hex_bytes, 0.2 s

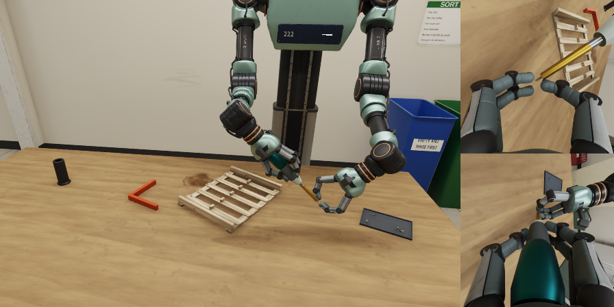R 182 424 757, 69 71 -13, 65 -70 -29, 21, tips 0 -20 146, 12 19 147, -12 17 146. L 276 519 747, -70 71 9, -45 -53 72, 9, tips 0 13 129, 12 -12 131, -12 -12 130. Base. Camera 605, 0 43 90, 100 -1 0

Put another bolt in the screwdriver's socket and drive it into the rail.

8077F87D5800800800F3C8008008008008008008008008007E87FA78E8137EE850EDB800800800800800800800800800800800800
